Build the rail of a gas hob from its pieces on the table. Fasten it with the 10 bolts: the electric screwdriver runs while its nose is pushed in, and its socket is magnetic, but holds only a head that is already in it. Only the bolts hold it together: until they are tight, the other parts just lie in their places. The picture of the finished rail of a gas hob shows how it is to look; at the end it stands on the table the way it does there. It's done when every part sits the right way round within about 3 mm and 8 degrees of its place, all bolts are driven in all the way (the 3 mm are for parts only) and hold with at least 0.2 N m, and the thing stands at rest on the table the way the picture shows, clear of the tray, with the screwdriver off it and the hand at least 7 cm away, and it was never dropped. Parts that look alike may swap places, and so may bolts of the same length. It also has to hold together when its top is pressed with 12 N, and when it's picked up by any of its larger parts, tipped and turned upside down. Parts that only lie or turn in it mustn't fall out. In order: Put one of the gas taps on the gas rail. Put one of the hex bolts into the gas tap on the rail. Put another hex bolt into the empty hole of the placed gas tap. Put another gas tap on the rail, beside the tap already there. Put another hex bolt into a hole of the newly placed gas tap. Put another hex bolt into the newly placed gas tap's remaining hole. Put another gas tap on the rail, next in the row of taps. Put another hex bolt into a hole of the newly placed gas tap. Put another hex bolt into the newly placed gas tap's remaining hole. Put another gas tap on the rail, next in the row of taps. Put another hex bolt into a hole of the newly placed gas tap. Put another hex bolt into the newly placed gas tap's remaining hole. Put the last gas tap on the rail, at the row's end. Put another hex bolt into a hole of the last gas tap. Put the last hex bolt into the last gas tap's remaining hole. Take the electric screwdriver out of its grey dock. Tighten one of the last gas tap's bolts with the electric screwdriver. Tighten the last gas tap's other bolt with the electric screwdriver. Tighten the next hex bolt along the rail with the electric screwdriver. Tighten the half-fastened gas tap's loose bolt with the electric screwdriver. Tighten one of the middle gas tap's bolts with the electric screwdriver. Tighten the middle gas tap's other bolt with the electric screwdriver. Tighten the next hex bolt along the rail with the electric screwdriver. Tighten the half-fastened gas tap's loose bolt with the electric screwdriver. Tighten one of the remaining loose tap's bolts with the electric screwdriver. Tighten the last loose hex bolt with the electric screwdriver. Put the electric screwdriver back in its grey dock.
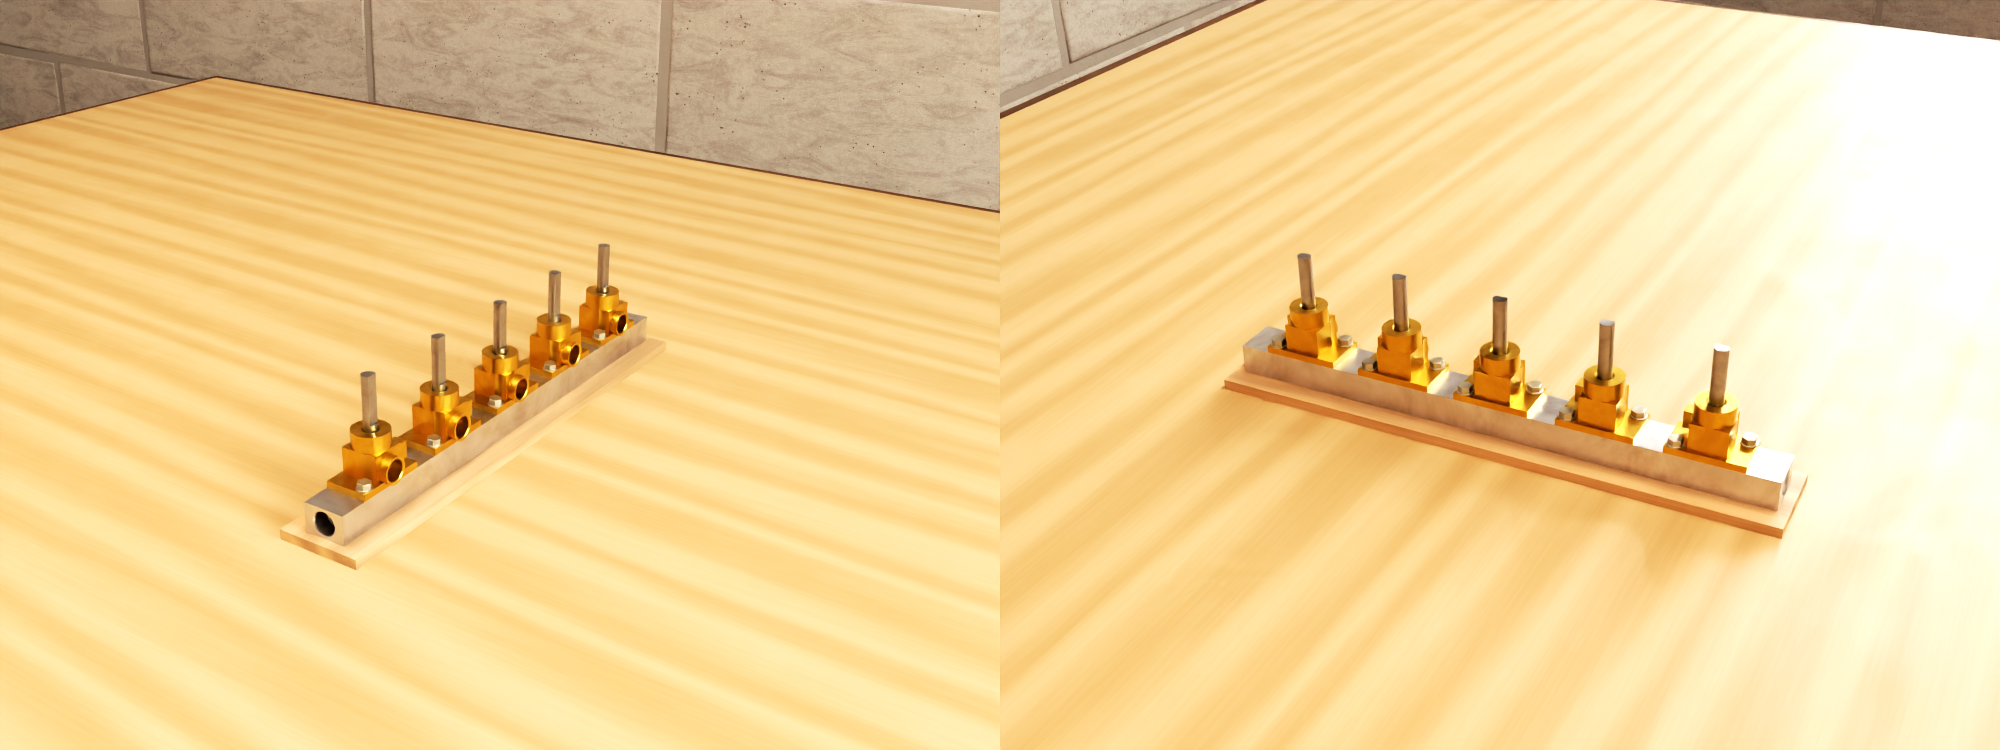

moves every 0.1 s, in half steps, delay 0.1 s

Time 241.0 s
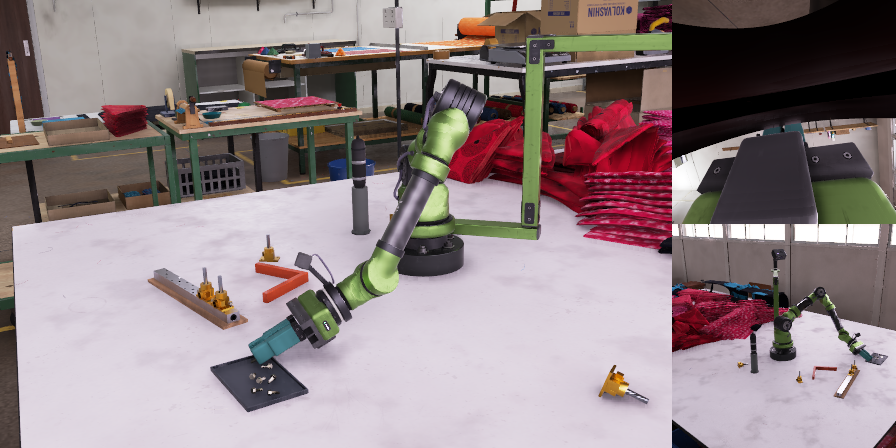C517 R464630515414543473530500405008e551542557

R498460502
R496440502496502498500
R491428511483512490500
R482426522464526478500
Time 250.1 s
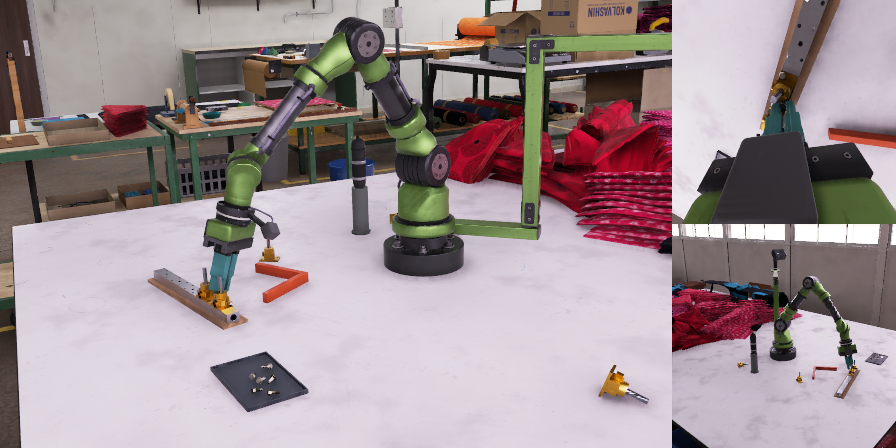C517 R443623569473596491538519591008e511515595

R500510500
R500512500
R500510500
R502506500
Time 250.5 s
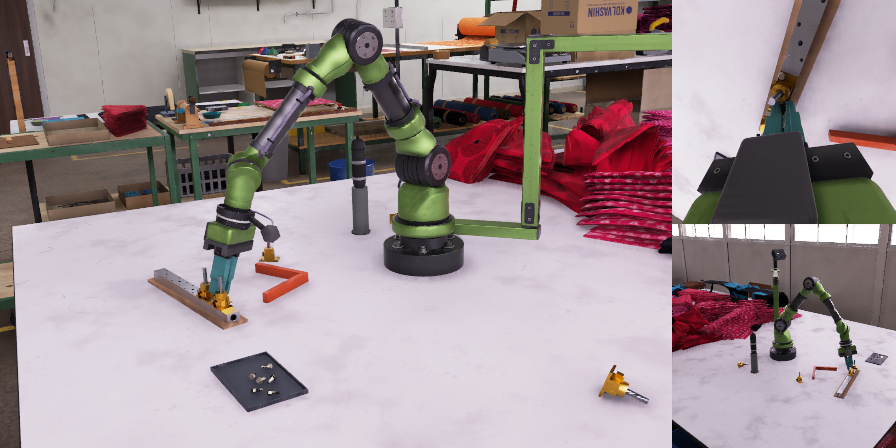C517 R443625569473596491538519591008e510516594

hold
R500500500
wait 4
R500500500500500500514
R500500500500500500504
hold
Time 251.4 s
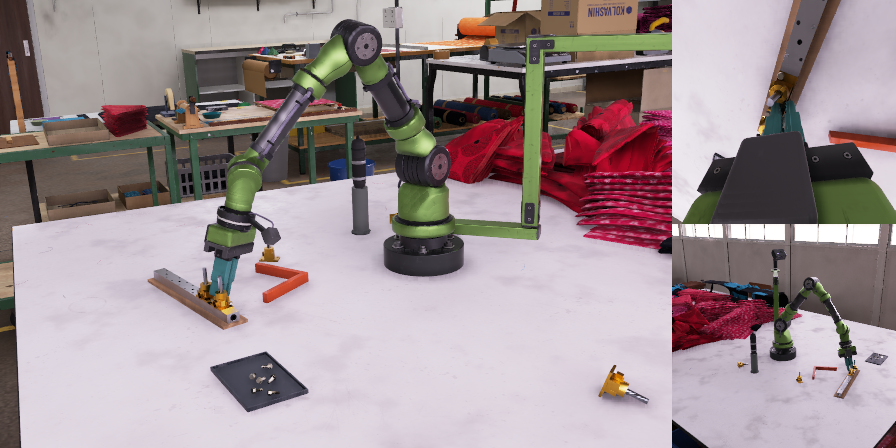C517 R443626569473596491538519591008e510516594

R500494500
R502486502500500500504
R504478502
R504472500
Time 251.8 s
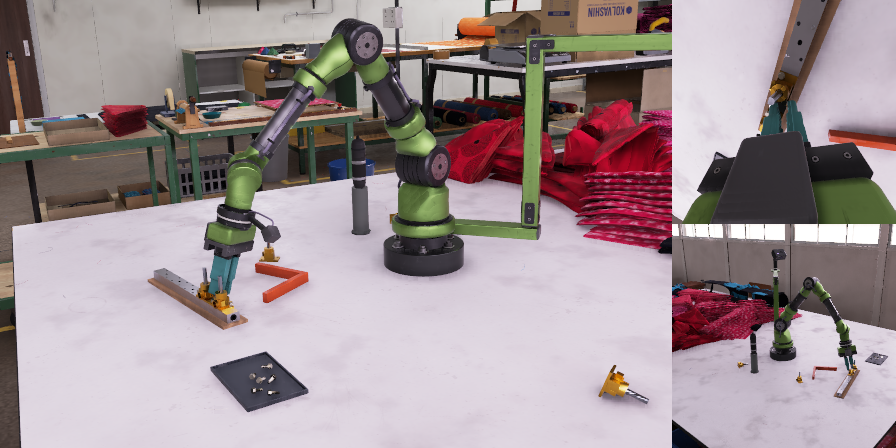C517 R443624570473596491538519590012e512515595

R504472498
R506476499
R504484498
hold
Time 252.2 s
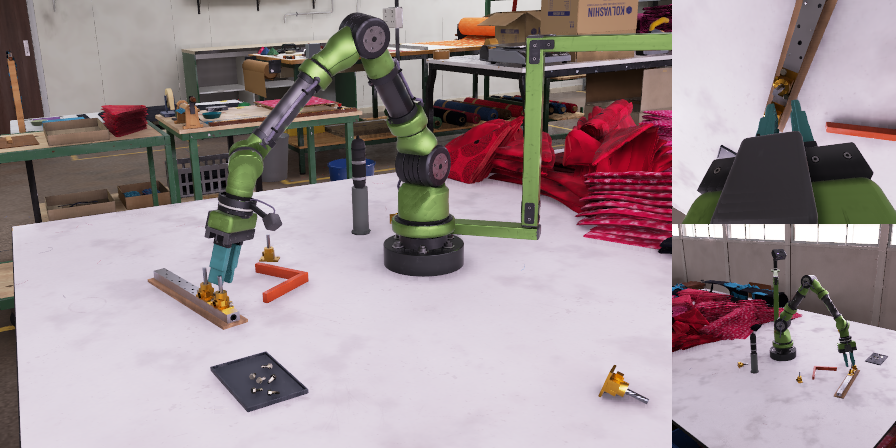C517 R444618569473596491538519591022e515513597

hold
hold
hold
hold
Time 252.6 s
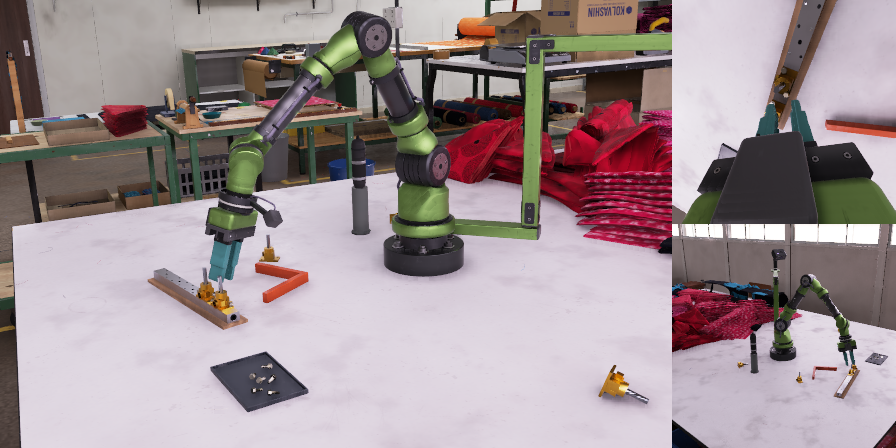C517 R444618569473596491538519591022e515513597

hold
hold
hold
hold
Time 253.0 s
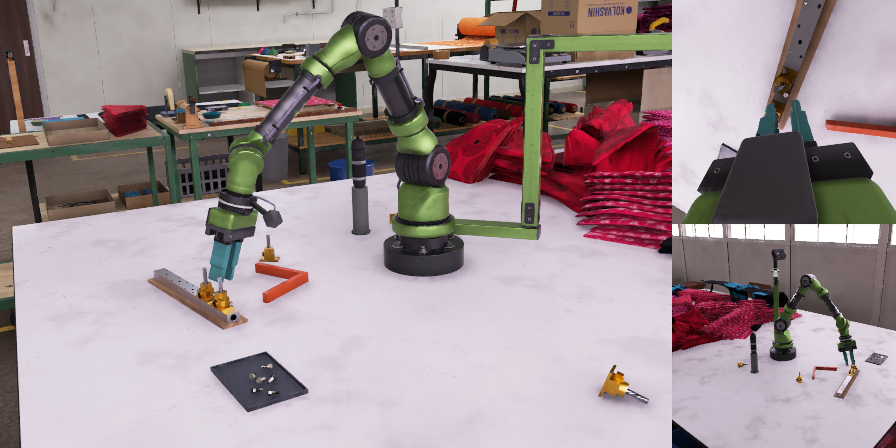C517 R444618569473596491538519591022e515513596

hold
hold
hold
hold
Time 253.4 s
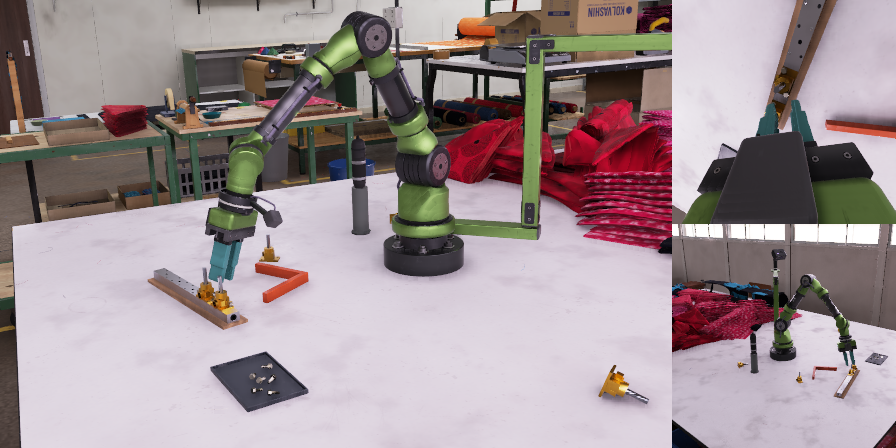C517 R444618569473596491538519591022e515513596

hold
hold
hold
hold
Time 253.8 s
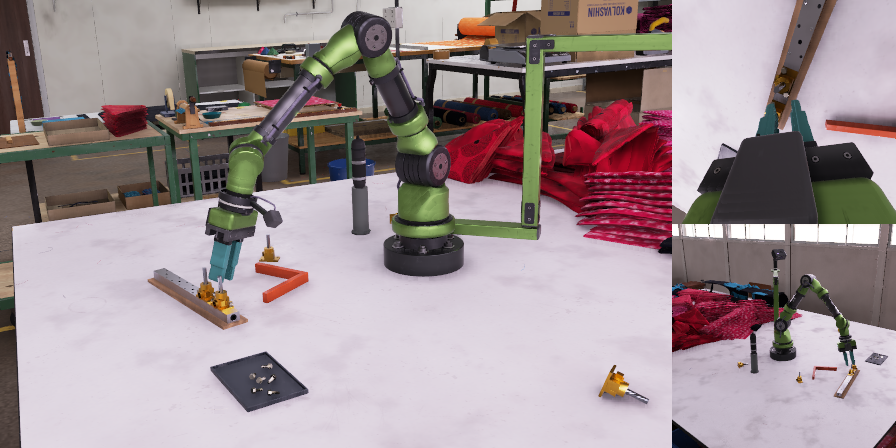C517 R444618569473596491538519591022e515513596

hold
hold
hold
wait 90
R500496500
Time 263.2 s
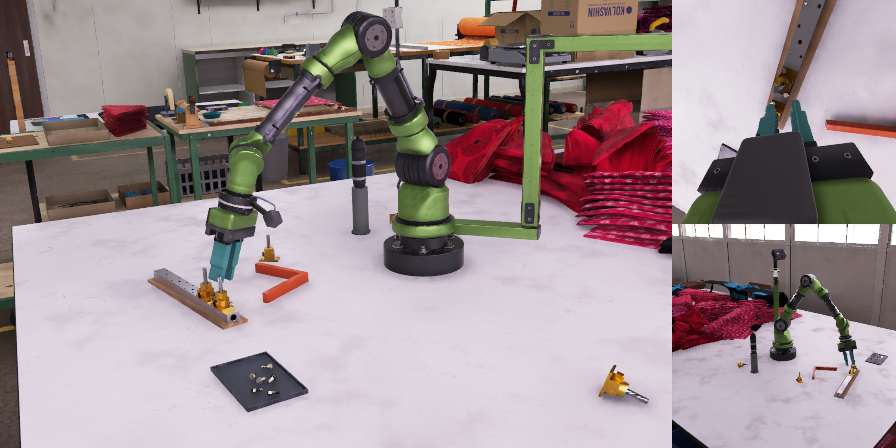C517 R444618569473596491538519591022e515513596

R500484502
R499468508500502500500
R498454522500508498500
R496444542500516496500
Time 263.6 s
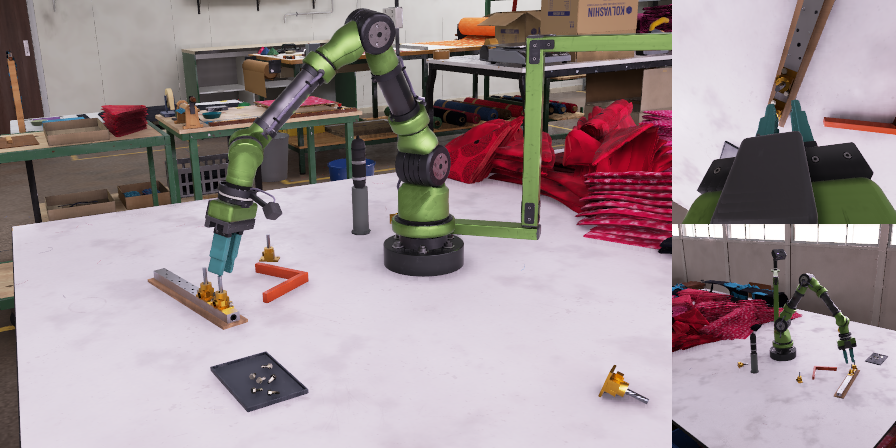C517 R444612571473596492540519590022e518511599

R494440564499524494500
R495440578499530492518
R498438582499534490500
R502436581499536490500
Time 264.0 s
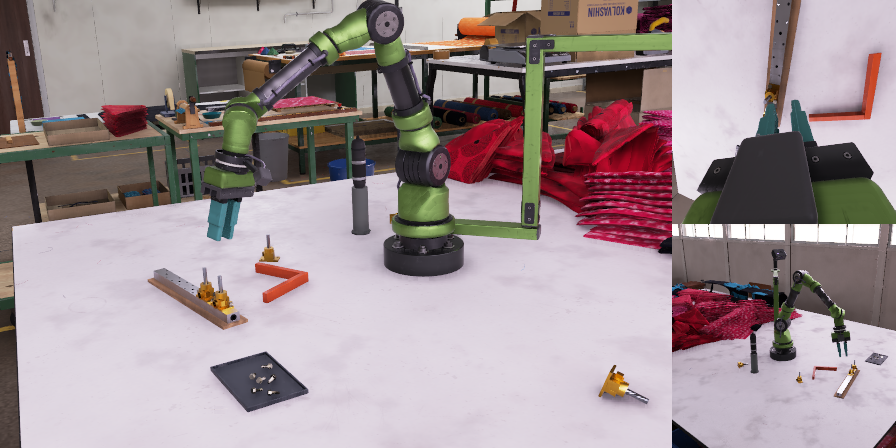C517 R443599587477597496559517579022e523507607

R506434581499536490500
R510434583499536490500
R514434584499536492500
R516434584499536492500
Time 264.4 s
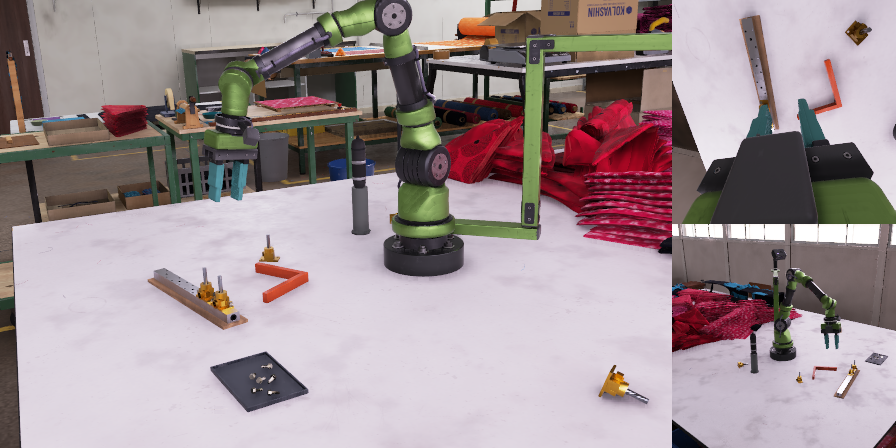C517 R445585604483599500579514560040e528504615

R520436580497538490500
R525438577497538490500
R531438577497540490500
R535438576497540490500
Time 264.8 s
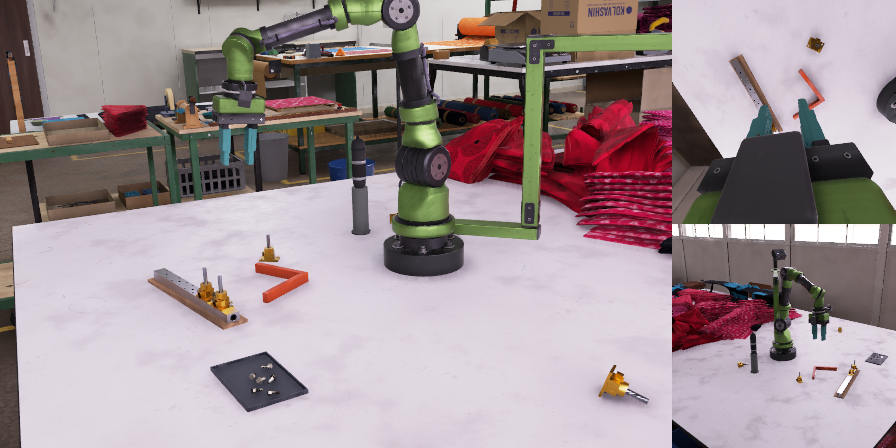C517 R451571621490599501593509535040e533503622

R537440574497540490500
R537444570499538490500
R536452560499534490500
R532462545499528492500
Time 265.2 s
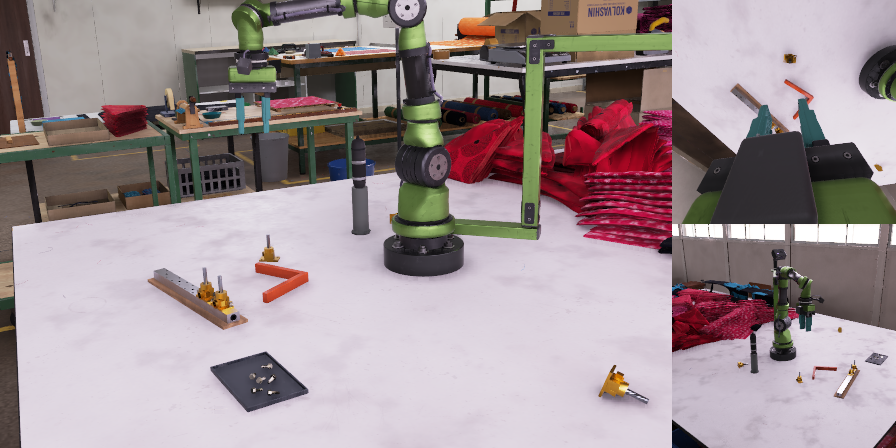C517 R459559636497600501600503508040e537502626

R523474530498520496500
R514484517498512498500
hold
hold
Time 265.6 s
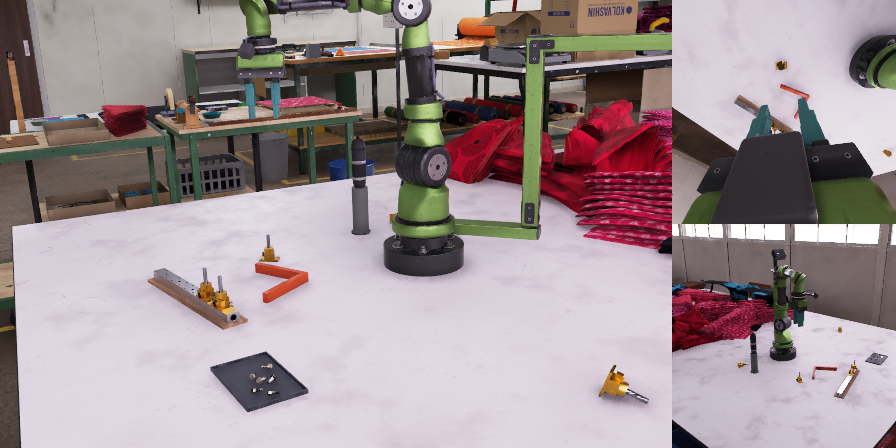C517 R462555641499600500600501497040e539502628

hold
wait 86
R502500504
R503502512500500498500
R505504527
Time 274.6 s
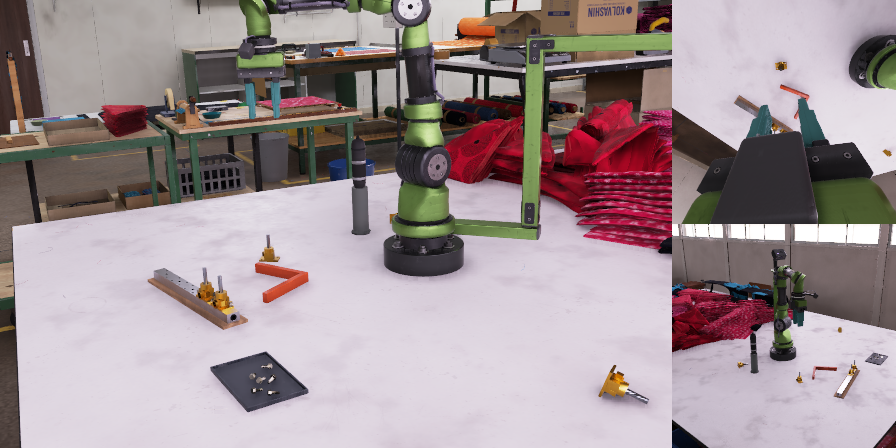C517 R462555641500600500600500497040e539502627

R508506539500500498500
R513508550498500498500
R520510560498500496500
R527510571498498496500
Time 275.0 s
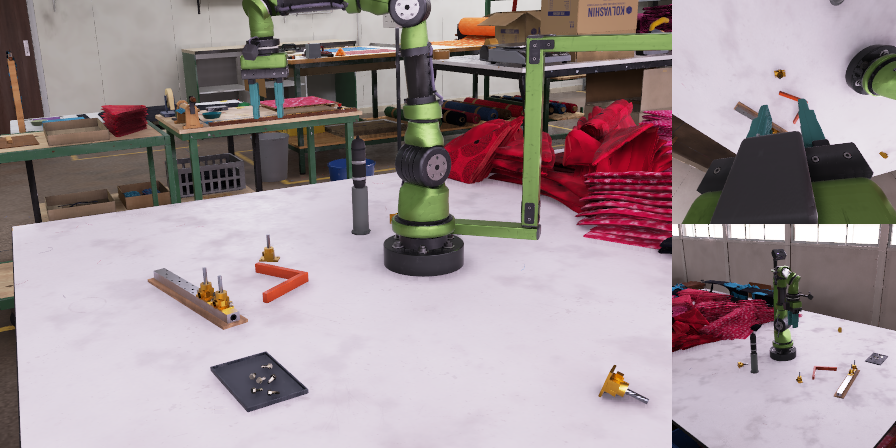C517 R465557650501600499600498497040e537502627

R537510580
R546510585498500498500
R554508588498500498500
R564506589498500498500e490500497
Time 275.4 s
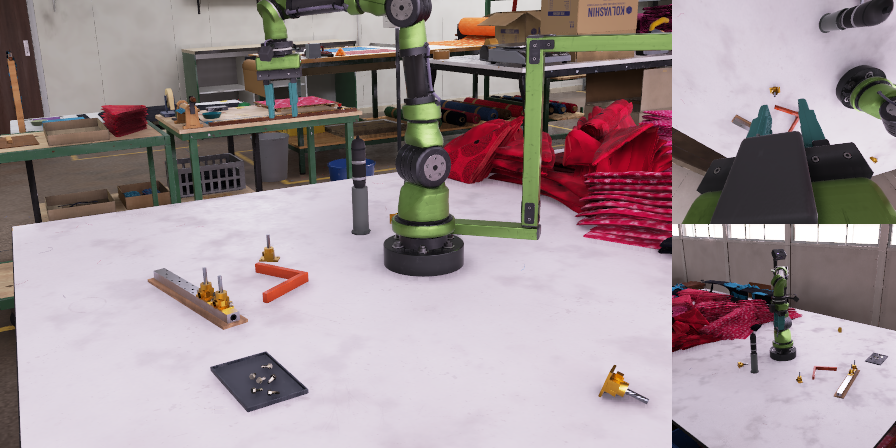C517 R473559667504600498600496498040e537502628

R574504587498500498500
R590502589e491500493
R596498584e496500496
R594496569
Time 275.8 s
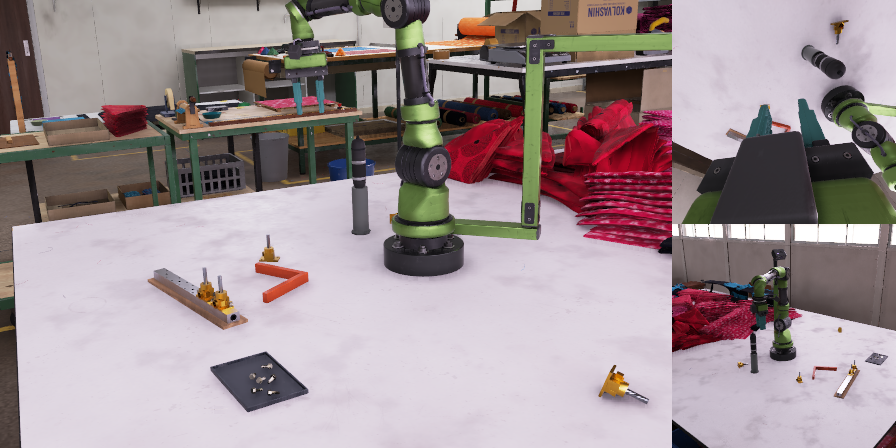C517 R490560685505600496600495498040e536503627

R599494560500500500500
R600492548502500502500
R599490538
R596488529504500502500e501500494
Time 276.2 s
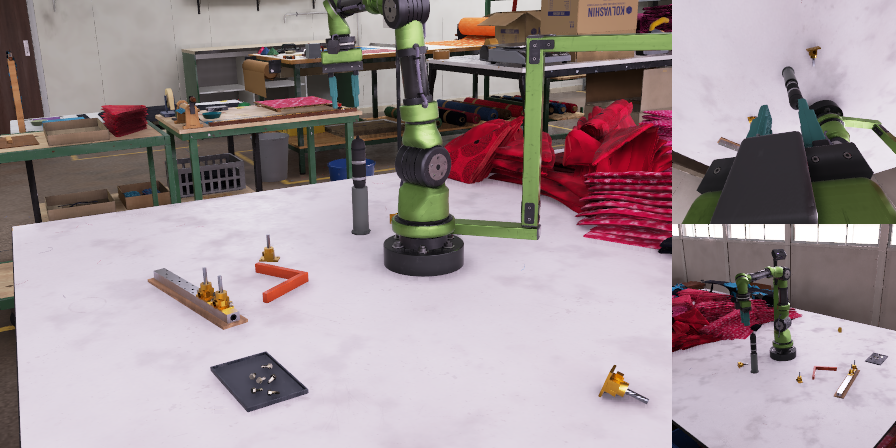C517 R511558697504600496600496498040e534503626

R590488523
R581490514502498502500
R571490509504500502500
R560490504
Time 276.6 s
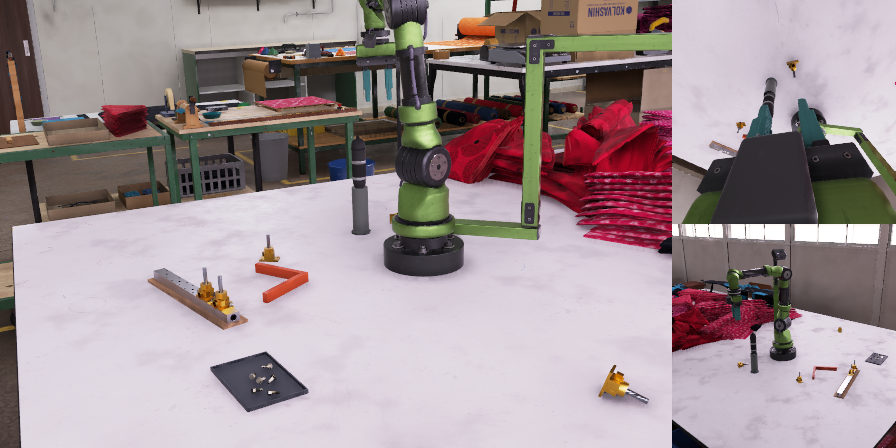C517 R529556701501600498600499499040e535503625

R548492501502500500500e504500496
R534494499502500500500
R520498500
R512498501
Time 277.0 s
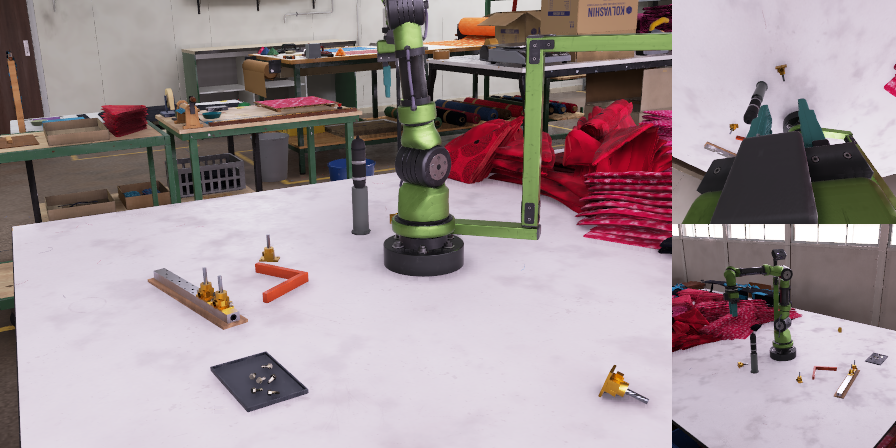C517 R539554701500600500600500499040e535503624

hold
hold
hold
hold
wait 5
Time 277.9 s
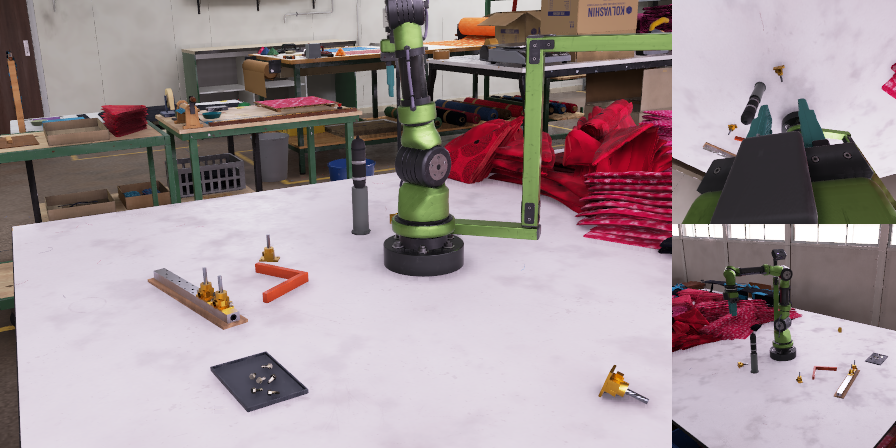C517 R539554702501600500600499498040e535503624

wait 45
R500508498
R498520498
R498536498496498500500
R498552496494498499516e493500507
R499568494492498501500
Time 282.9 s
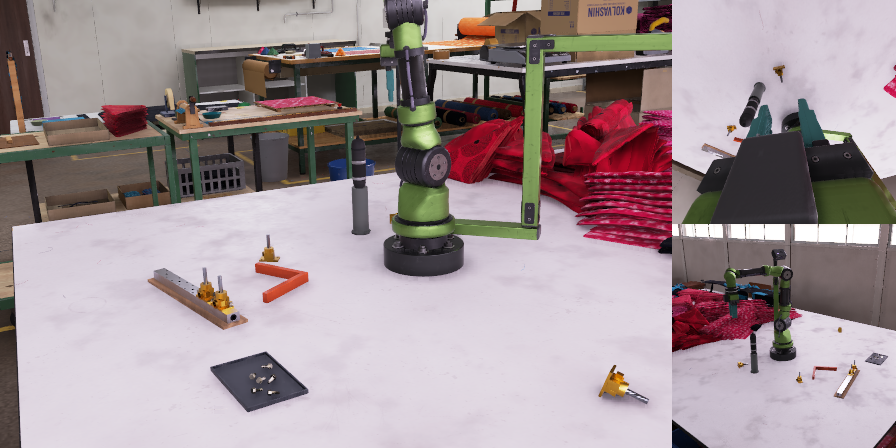C517 R539560701501600498600499500040e534503625

R497578494492500501500
R494580495492500501500
R497580494492498499500
R499580494492498499500
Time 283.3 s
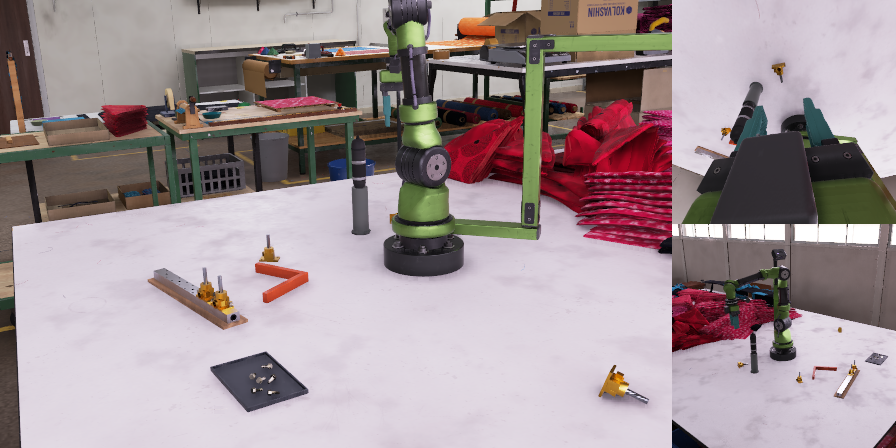C517 R538576700500600492600500500056e540502629

R496580496492498501500
R496580496492500501500
R500582498494500499500
R498582498494498499500
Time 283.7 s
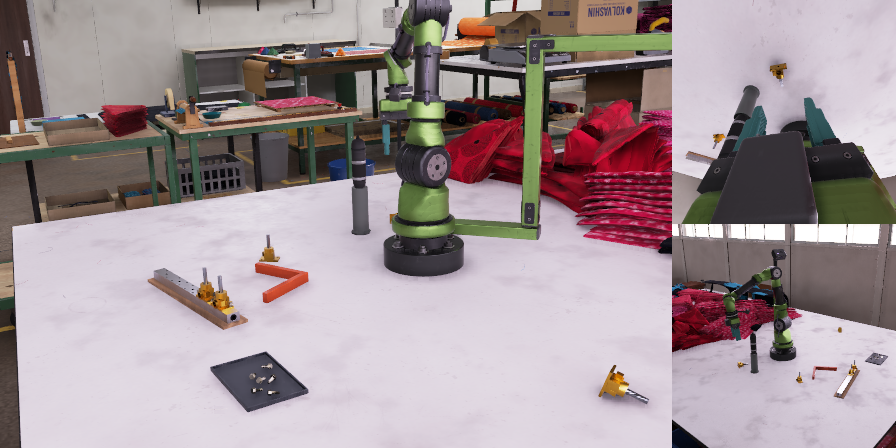C517 R538594699500599485600500501056e553504640

R496582498492498501500
R498576498492500501500
R498566496
R496556496498498500500
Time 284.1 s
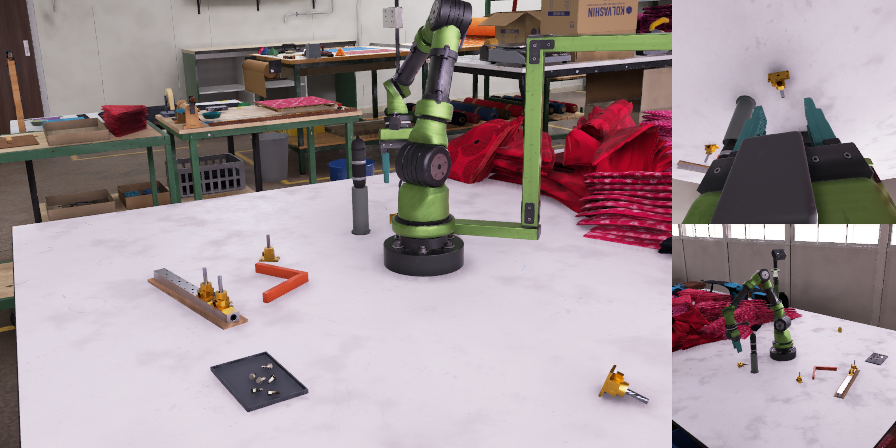C517 R537611698500598480600500502056e563510652

R496550496
R494548495
R494546495
R494540495e515520530
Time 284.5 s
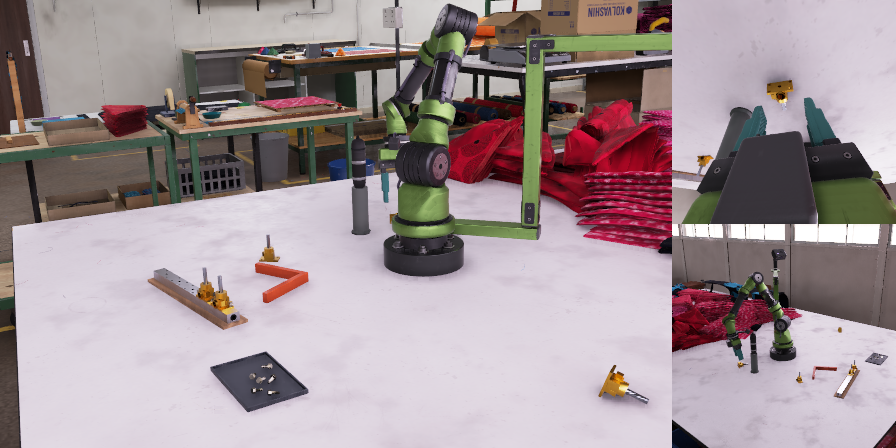C517 R536622697500598479600500503056e566514660

R496530498500500500500
R496516500
hold
hold
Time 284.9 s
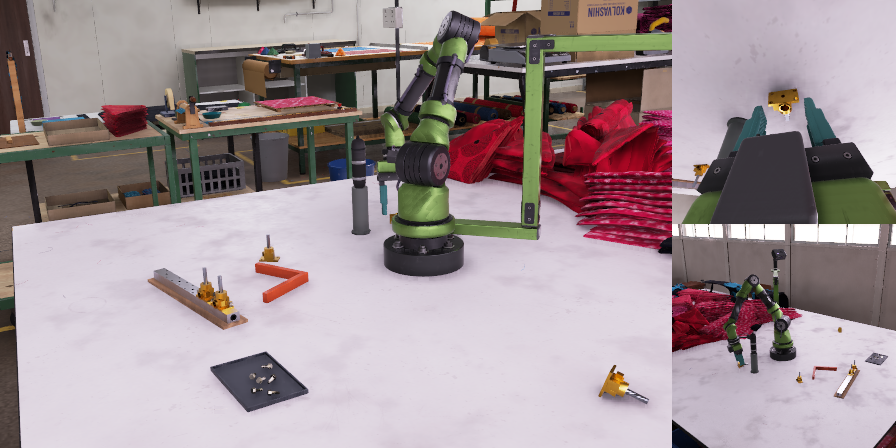C517 R535627697500598479600500503056e567517663

hold
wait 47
R502508500500502500500
R502520502
R502526500498502500500e514518521
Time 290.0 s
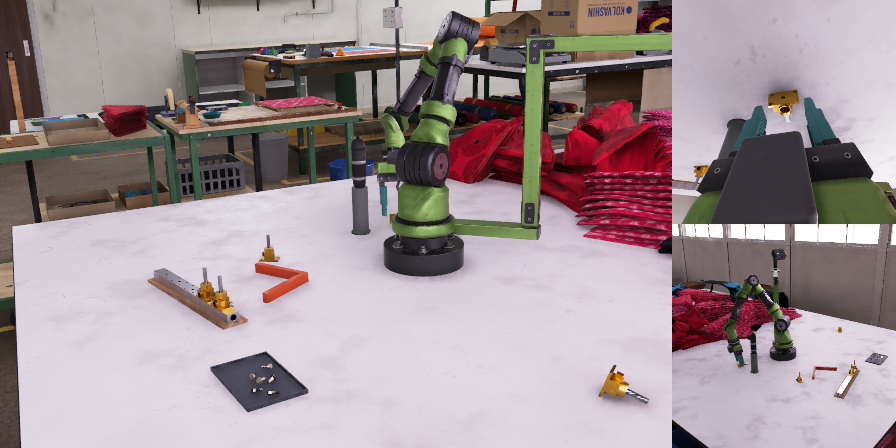C517 R535629697500598479600500502056e568518664

R500526500500504500500
R500518500e511514513
hold
hold
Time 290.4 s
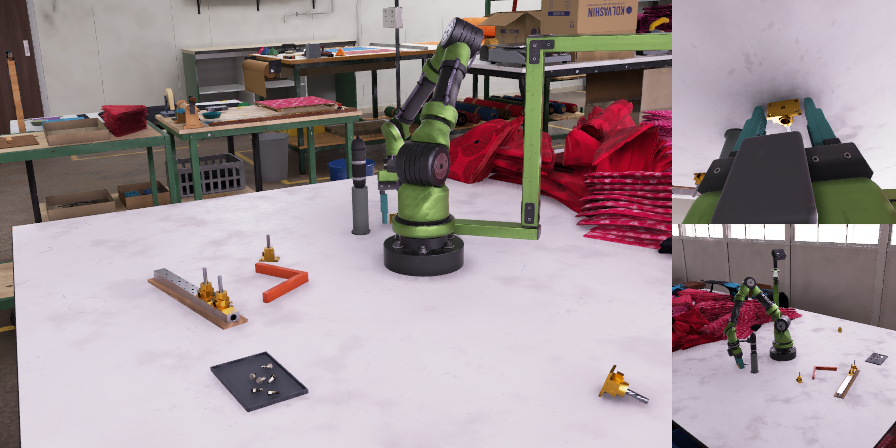C517 R535633697499598479600500500056e570521667

R500498500500500500460
R500500500500500500460
R500500500500500500460
hold
R500500500500500500490
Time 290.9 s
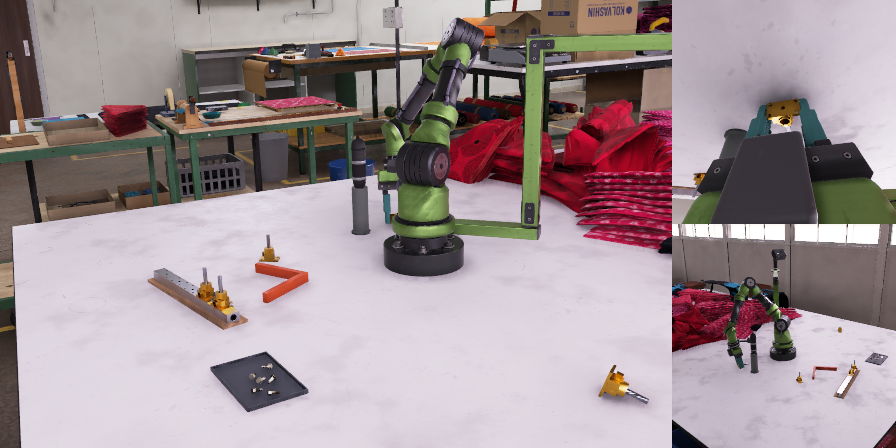C517 R535633697499598479600500500042e570521667

R500500500500500500490
R500500500500500500490
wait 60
R500496500
R500486502
R502472502
R504458502
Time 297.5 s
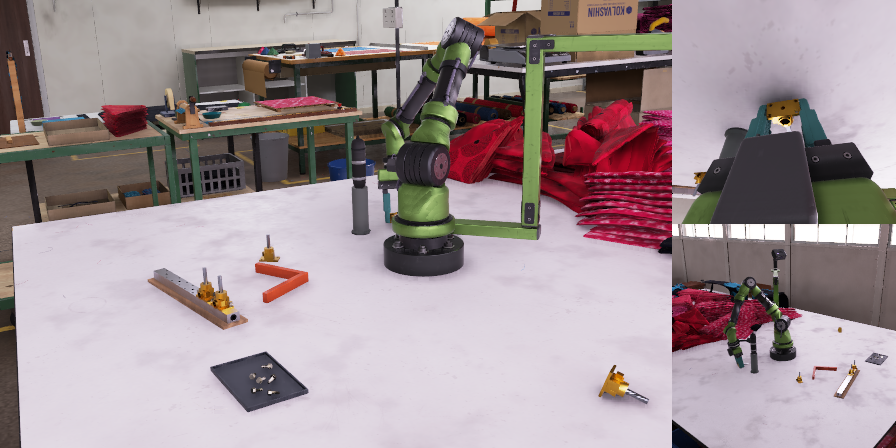C517 R535631697500598479600500500042e570519665

R504448502
R504444502
R504440502500500500500
R504434504504500500500
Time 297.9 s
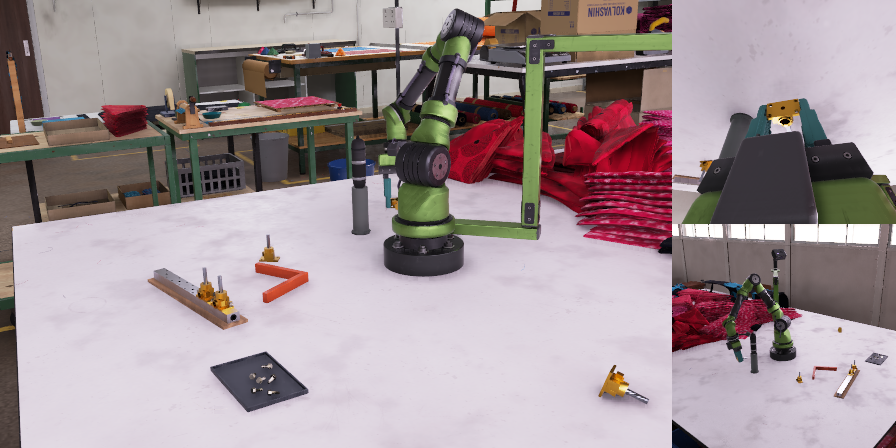C517 R536620698500598479600500500042e568514657

R501428508506500499500
R501422508506500499500
R503418508506500501500
R503414508508500501500
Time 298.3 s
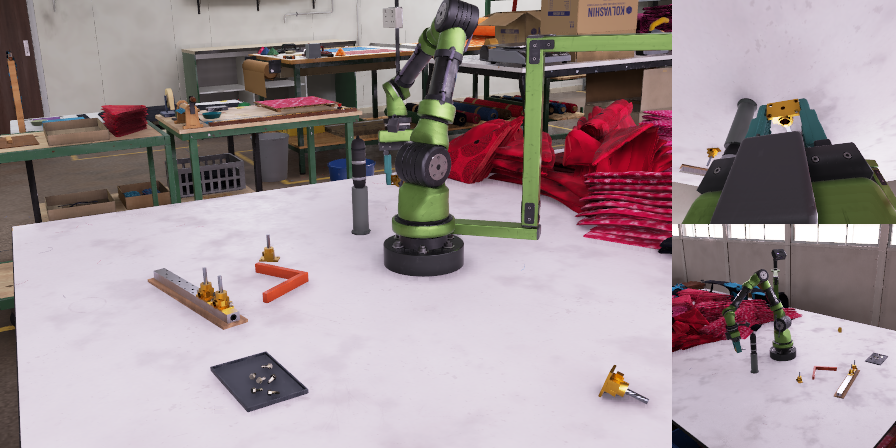C517 R537604699500599484600500500042e561507645

R503412506508500501500
R503412506508500499500
R503412508508500499500
R503414506508500499500
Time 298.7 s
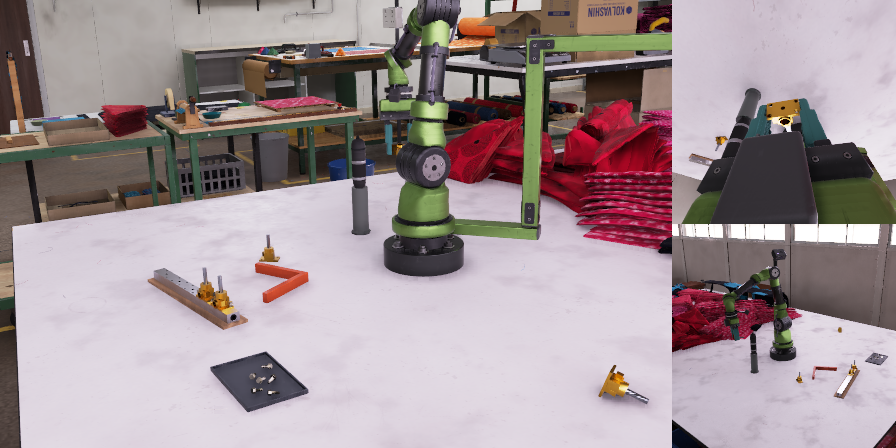C517 R538585701500600490600500500042e545502632

R503414506508500501500e413502467
R503412506508500501500
R503412506508500501500
R505422507506500499500
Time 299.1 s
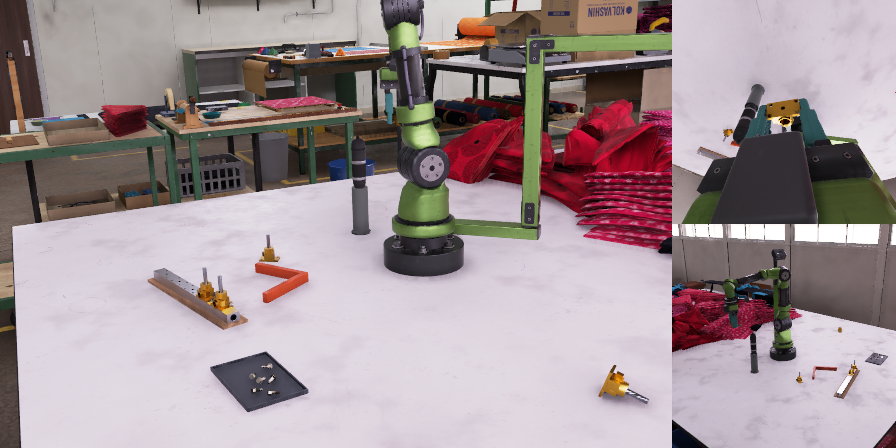C517 R539566702500600496600500499042e530503627

R506436505506500499500
R504456502
R500474500502500500500
R500488500
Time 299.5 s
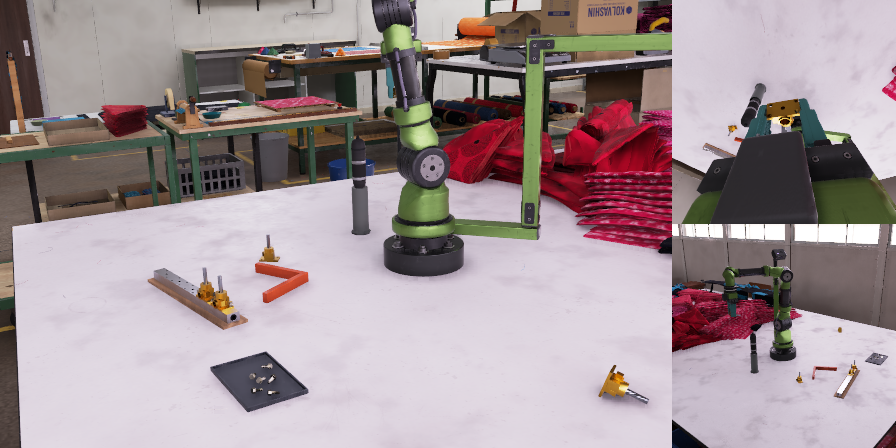C517 R539554703500600500600500499042e529503626

hold
hold
hold
hold
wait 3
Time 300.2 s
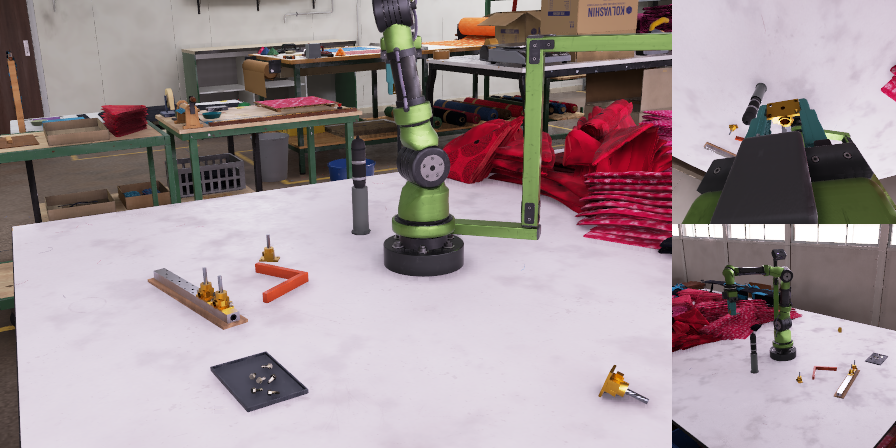C517 R539553703500600500600500499042e529503626

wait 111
R498500502500498500500
R486500503500494500500
R470500503500486500500
R450500501500474500500
R432500499500464500500
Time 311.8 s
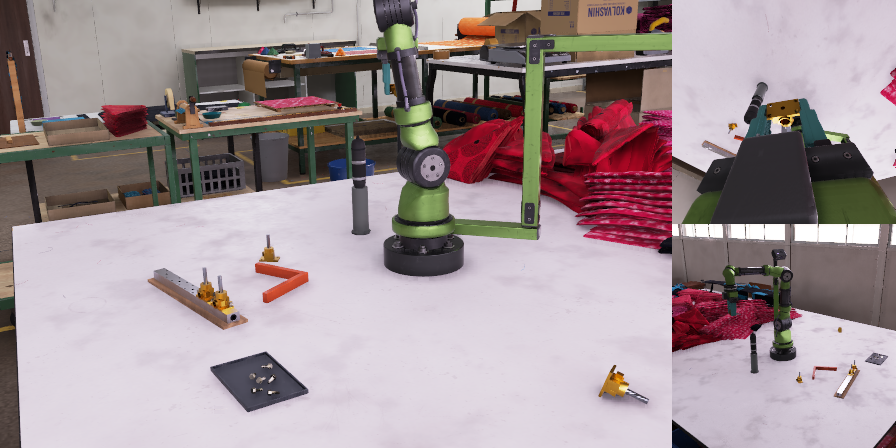C517 R535553703500600500600500507042e530503626

R414502496500454500500
R402504491500450500500
R397502482500448500500
R396500472500448502500
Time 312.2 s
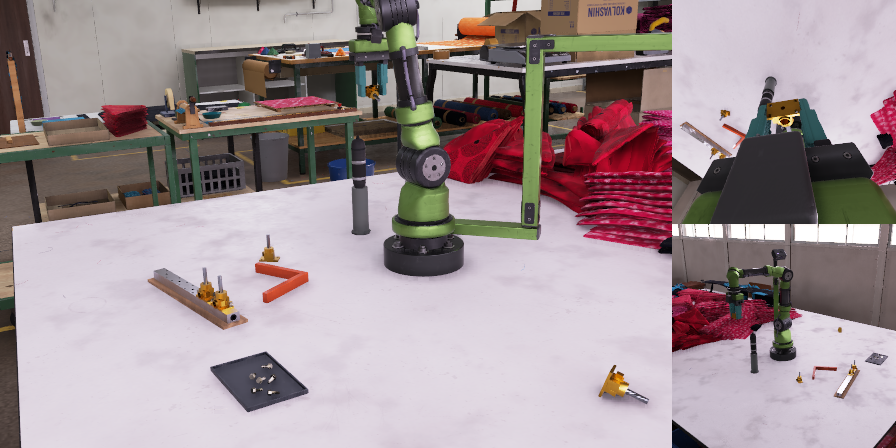C517 R516554702501600500592499540042e532503626

R401502466500450502500
R405504461500450500500
R408504457500450500500
R408502451500450502500
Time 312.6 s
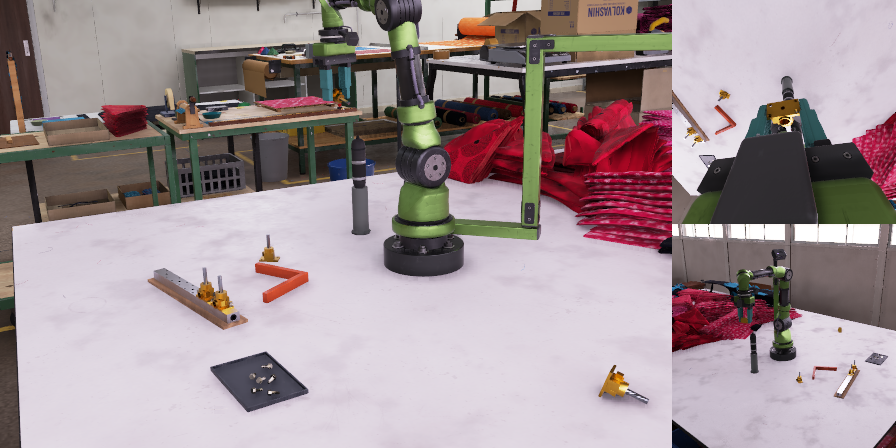C517 R495554694501600500570499571042e531503626

R411500443500452502500
R412498437500452500500
R418500434500452500500
R426504429500452500500
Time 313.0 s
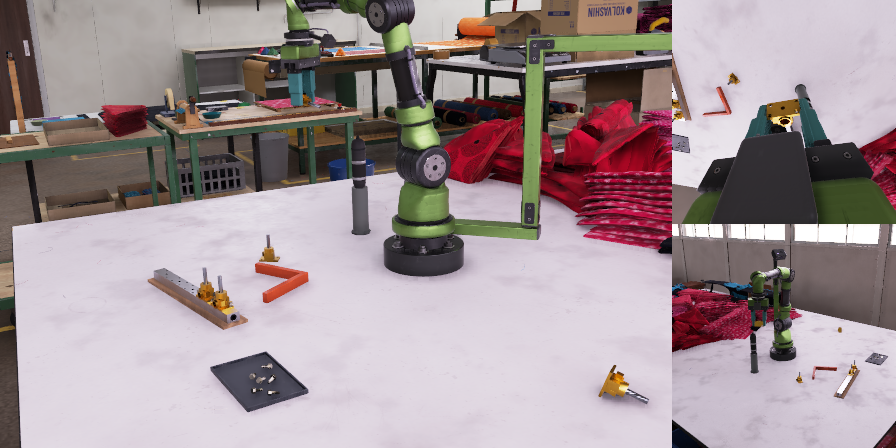C517 R476555682500600501541499591042e526504623

R433506421500452500500
R438510414500454500500
R444512410500454498500
R451516409500454498500
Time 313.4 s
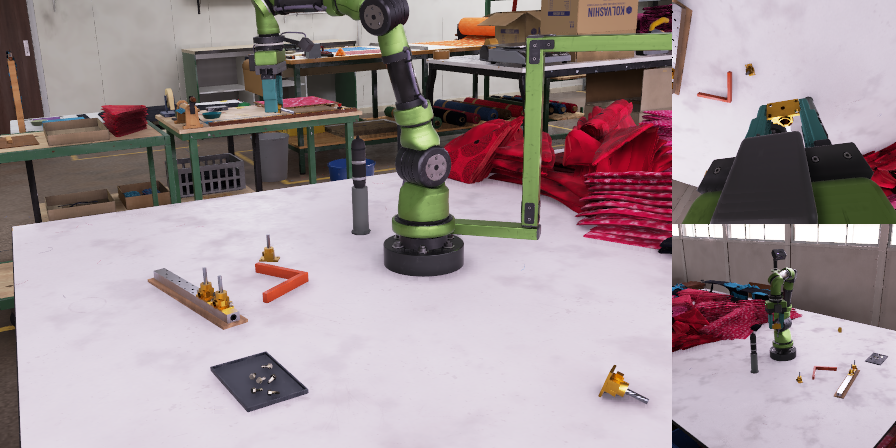C517 R462556665500600501507499600042e525504620

R457520407500454498500
R465526406502454496500
R471528407502456496500
R479530406502456496500
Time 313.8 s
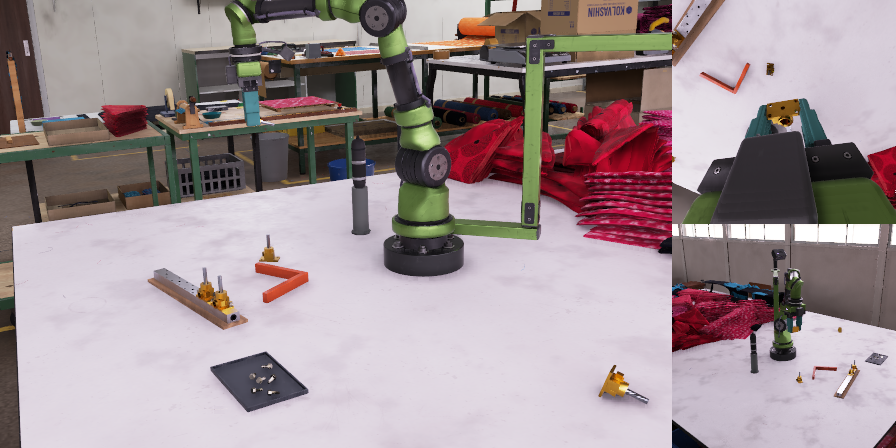C517 R453561645503600503472498596042e524505616

R485534404502456496500e502502474
R491536403502456496500
R497538401502458496500
R501538404504458498500
